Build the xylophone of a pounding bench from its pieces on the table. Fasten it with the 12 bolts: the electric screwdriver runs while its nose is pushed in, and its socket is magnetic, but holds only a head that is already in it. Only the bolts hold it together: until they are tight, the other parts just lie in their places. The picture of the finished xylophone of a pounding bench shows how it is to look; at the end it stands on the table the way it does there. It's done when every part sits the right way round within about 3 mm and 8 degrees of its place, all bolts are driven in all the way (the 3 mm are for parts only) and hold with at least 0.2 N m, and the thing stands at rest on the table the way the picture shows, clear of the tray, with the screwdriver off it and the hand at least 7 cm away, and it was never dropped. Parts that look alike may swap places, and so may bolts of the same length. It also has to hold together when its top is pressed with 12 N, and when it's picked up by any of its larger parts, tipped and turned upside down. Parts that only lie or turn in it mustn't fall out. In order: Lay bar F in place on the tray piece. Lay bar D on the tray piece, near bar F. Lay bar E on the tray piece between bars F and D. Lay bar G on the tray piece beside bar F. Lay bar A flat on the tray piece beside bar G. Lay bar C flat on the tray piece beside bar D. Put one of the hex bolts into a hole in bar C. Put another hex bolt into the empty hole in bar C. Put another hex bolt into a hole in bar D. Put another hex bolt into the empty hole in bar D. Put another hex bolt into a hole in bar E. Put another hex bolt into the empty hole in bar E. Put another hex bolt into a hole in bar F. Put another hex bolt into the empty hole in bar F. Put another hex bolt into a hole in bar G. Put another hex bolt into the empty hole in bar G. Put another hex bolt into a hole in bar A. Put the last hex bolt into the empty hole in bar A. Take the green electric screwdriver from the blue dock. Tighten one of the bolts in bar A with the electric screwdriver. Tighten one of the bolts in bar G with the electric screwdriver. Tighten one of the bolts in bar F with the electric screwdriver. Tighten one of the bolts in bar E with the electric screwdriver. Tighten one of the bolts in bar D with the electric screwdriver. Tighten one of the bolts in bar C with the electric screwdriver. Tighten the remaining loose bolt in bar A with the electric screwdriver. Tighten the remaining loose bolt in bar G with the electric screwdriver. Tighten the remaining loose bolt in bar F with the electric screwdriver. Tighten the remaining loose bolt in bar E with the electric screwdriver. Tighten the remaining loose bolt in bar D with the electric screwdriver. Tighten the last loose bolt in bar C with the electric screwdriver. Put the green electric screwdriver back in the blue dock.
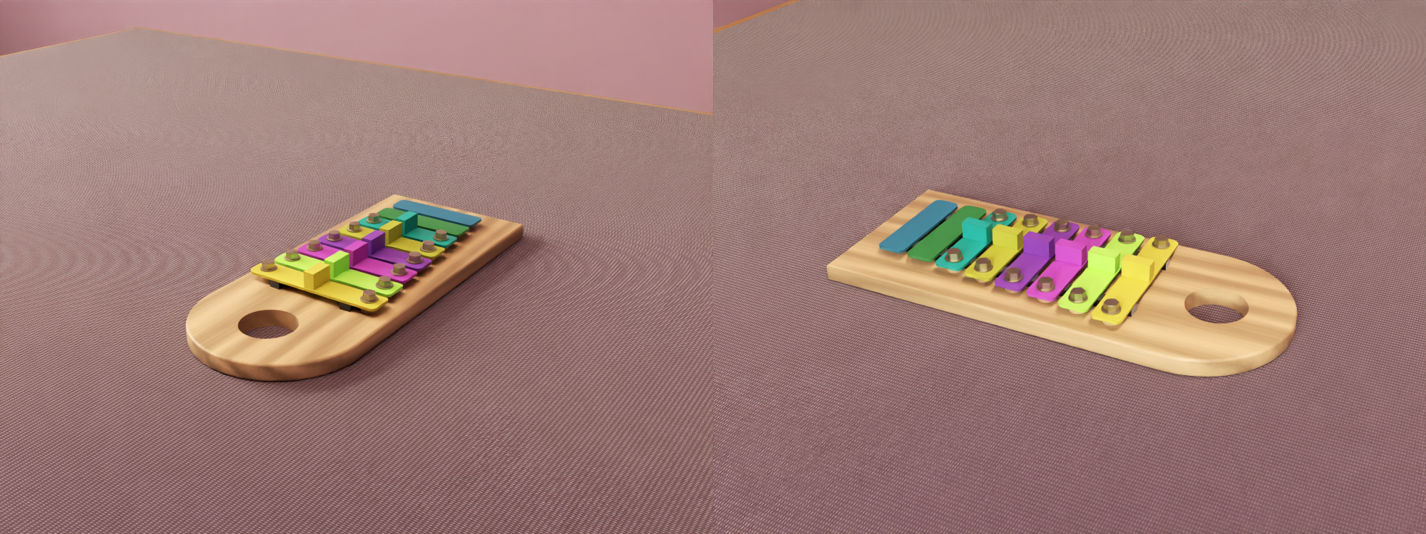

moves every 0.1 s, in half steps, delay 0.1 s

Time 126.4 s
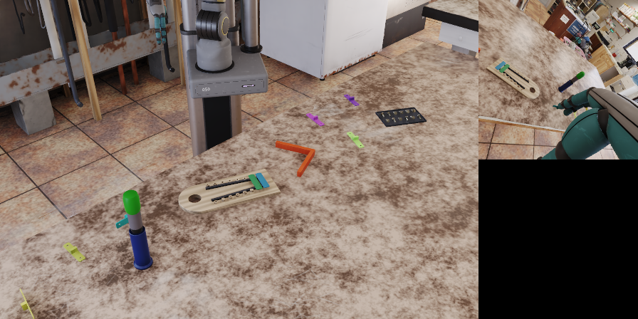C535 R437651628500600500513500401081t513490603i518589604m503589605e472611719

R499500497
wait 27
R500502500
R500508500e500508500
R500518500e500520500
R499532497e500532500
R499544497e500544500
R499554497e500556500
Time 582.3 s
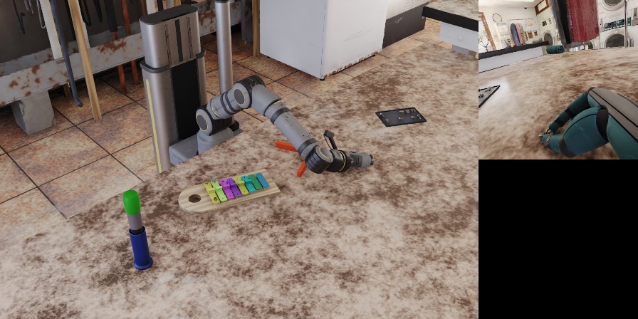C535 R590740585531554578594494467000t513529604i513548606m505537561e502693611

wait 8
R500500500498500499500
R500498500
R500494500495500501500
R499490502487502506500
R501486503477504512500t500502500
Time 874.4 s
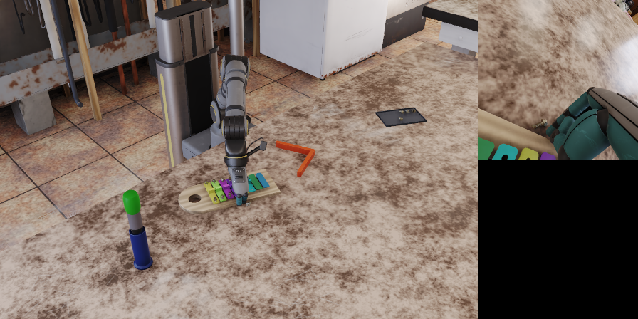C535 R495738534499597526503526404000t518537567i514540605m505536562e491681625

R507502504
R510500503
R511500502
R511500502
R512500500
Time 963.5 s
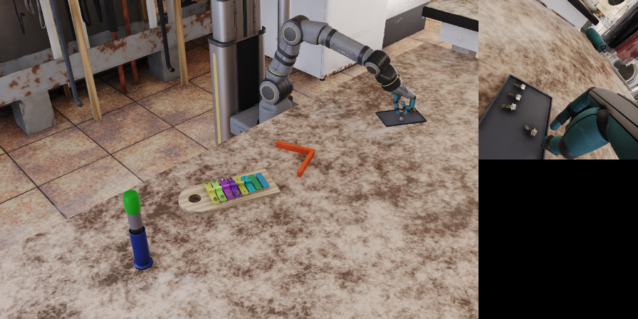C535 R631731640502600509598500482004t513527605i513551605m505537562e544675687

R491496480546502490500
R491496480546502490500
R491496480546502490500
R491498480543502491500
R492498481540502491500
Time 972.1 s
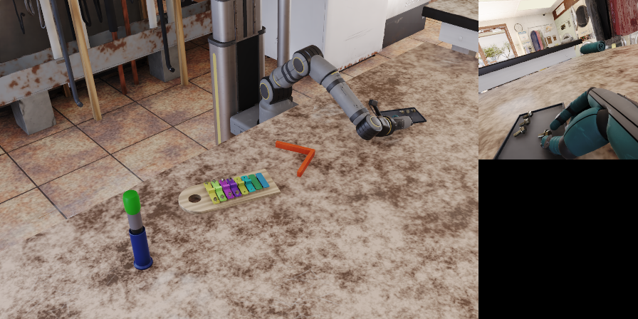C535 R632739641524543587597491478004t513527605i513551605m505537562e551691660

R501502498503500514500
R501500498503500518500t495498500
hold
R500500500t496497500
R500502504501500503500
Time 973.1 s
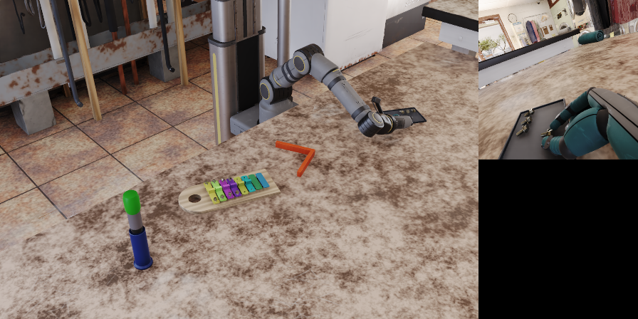C535 R632739642521544588597500477004t512527605i513551605m505537562e552690661

hold
R496500500
R501502498500504500500
Rt499498500
hold
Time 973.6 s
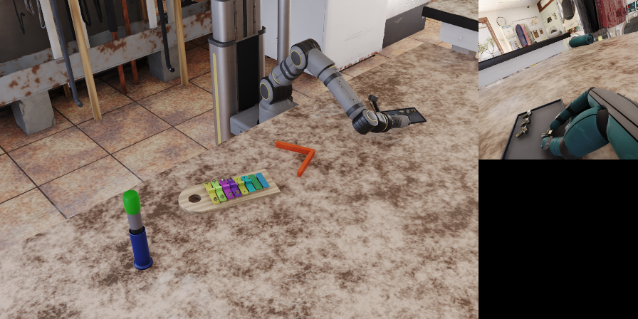C535 R631739643528544586595500469005t512526605i513551605m505537562e549687664

hold
Rt499500500
hold
hold
Rt499501499
hold
Rt499501500
Rt499501500
hold
Rt499501500
hold
Rt499501500
hold
hold
hold
Rt500501500
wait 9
Rt500499500
hold
hold
hold
R501500498
R501500498499500497500
R503502499497500489500
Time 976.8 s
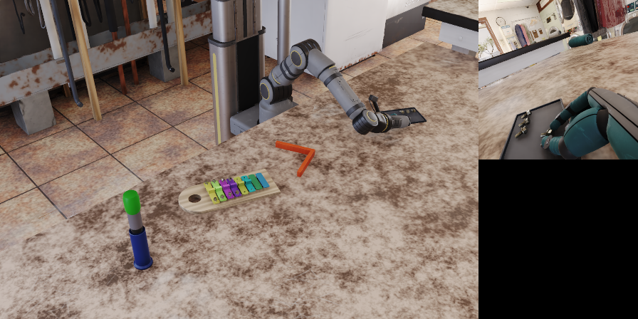C535 R632739642528544586595500469005t513527604i513551605m505537562e550687664

R502502501493500480500
R500502500492500481500
R499502502496500488500
Rt498501500
Rt497501500
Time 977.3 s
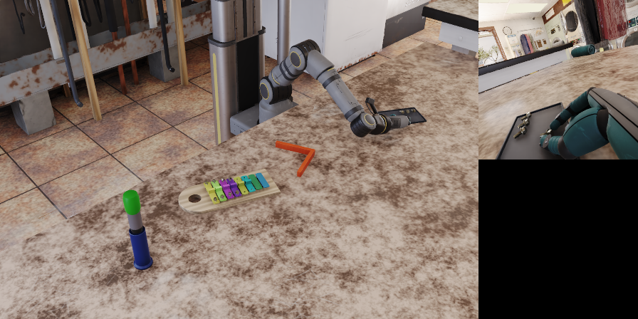C535 R632739642532544584594490469004t515527604i513551605m505537562e549687663

hold
Rt497502500i500498500
Rt497505500i500496500
Rt498505500i500495500
Rt498502500i500498500
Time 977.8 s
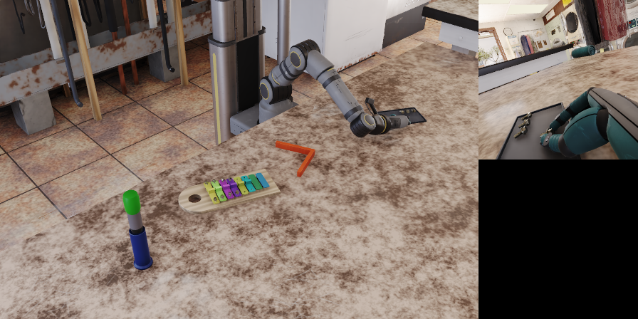C535 R632739643532543584594490469002t515529605i513550606m505537562e549687663

Rt498501499i500498499m500500499
Rt498503499i501497499
Rt498504499i501497499m500500498
hold
hold
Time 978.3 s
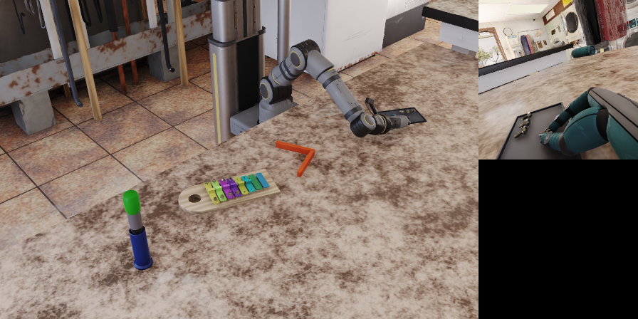C535 R632740643532543584594490469000t515530605i514548605m505537561e549687663

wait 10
R500498500
R500494500493502503500
R502488501485502510500
R502486501474504517500
R502484504466504522500t500503499
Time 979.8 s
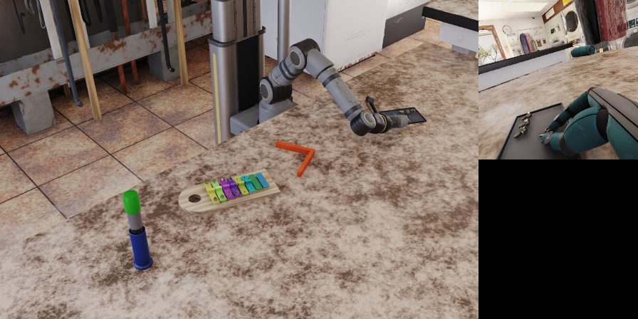C535 R632739643532546583594491469000t514531605i514549605m505537560e549686665

R502484504462504524500
R501484503460504525500
R501484503459504522500
R501486505458502519500
R501488505456500518500
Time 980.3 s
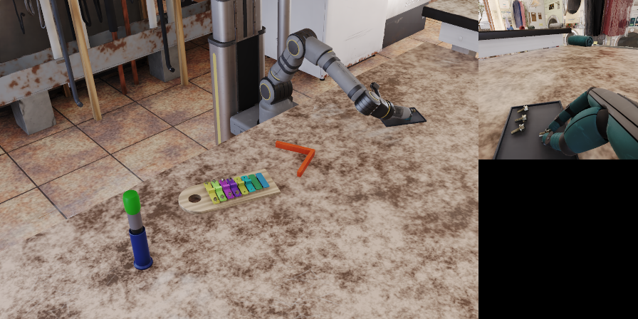C535 R632737643524572565595498467000t514531605i514549605m505537560e547679675

R501490505455500517500
R501492505454500514500
R501492505454500514500
R501492505457500514500
R502494504461500511500
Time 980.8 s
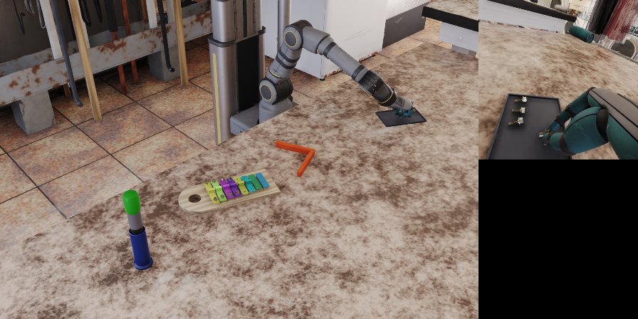C535 R632736644514591539595499468000t514531605i514549605m505537560e544676684

R501498503469500509500
R501502503480500507500
R501504503
R501506503
R501506503
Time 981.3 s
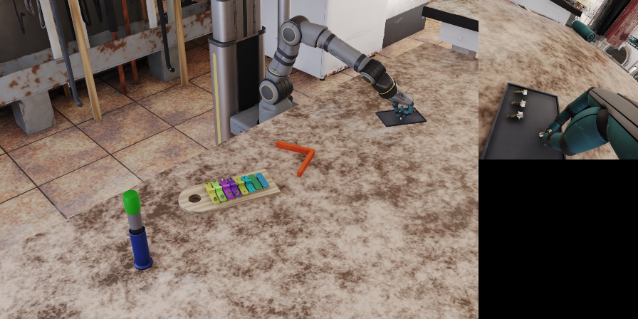C535 R632736644509597523595498468000t514531605i514549605m505537560e543675687

hold
hold
hold
hold
hold
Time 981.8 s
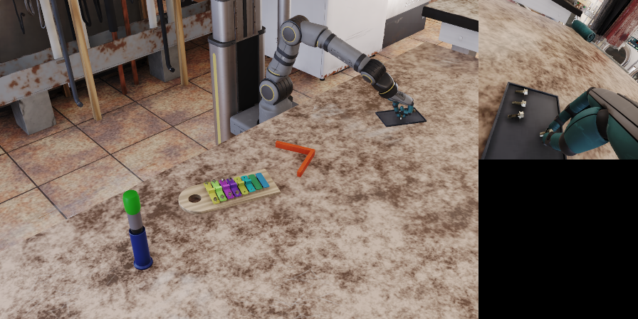C535 R632736644509597522595498468000t514531605i514548605m505537560e543675687

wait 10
R500502500
R500500500
R498492499500500500500
R497484498
R488470493500504500500
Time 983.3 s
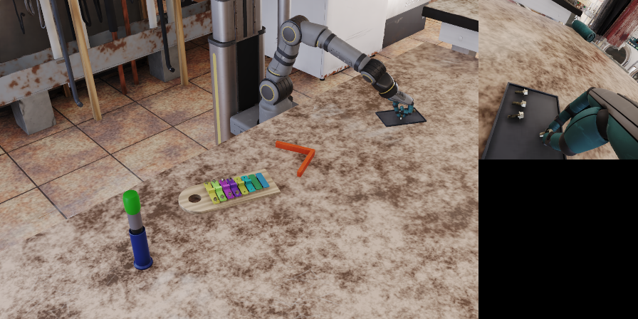C535 R632735644509597522595499468000t514531605i514548605m505537560e542674687

R479460488500506500500
R467454480500510500500
R457456474500514500500
R445460467500518500500
R435468461500520500500
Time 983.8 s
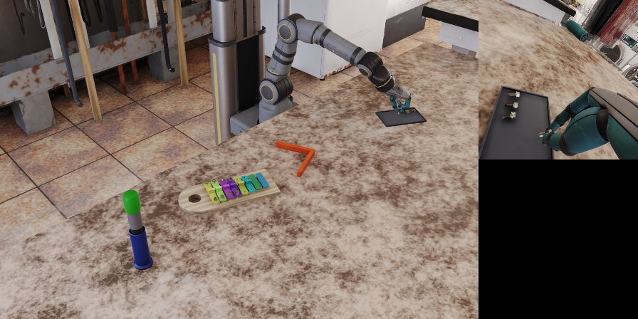C535 R627728641511597521593498462000t514531605i514548605m505537560e538673690

R426478456500522500500
R421486453500524500500
R419492452502524501500
R418496451502526501500
R419498449502526501500
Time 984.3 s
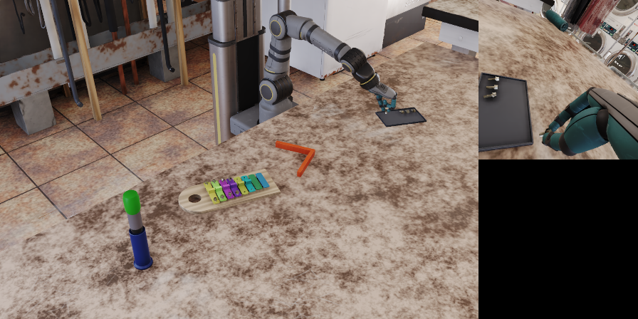C535 R614724633514597519586498449000t514531605i514548605m505537560e533672694

R419498449500526500500
R419498449500526500500
R418498451500526500500
R417498452500526500500
R417500452500526500500
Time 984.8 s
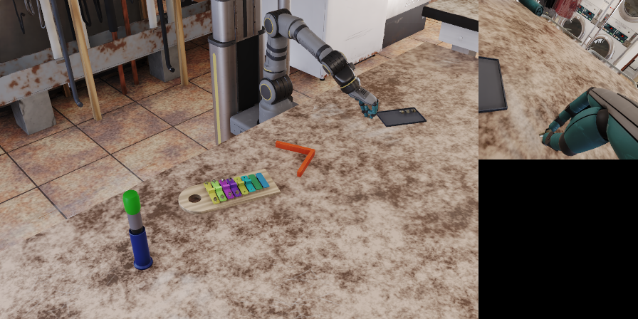C535 R597723623517597517575498434000t514531605i514548605m505537560e528671697

R418500451499526502500
R419500452499526502500
R419500452499526502500
R419500452500526500500
R419500452500526500500
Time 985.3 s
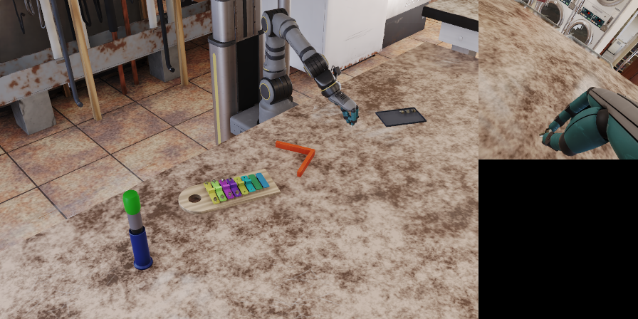C535 R581723613520597513562498422000t514531605i514548605m505537560e526671698

R419502452500526500500
R419502452502526501500
R418502451502526501500
R419500449500526500500
R419500449499526502500
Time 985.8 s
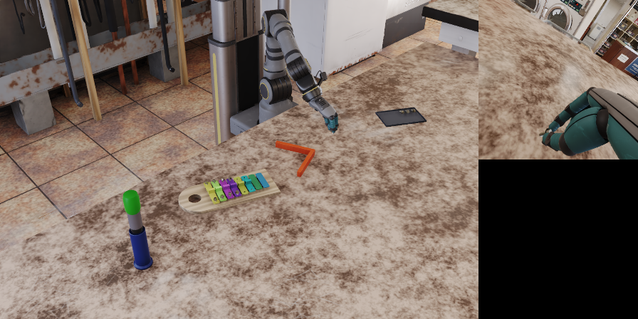C535 R564724603522597510547499412000t514531605i514548605m505537560e526671697

R419500452499526502500
R418498453499524502500
R418500453500526500500
R419500452500526500500
R419500452500526500500
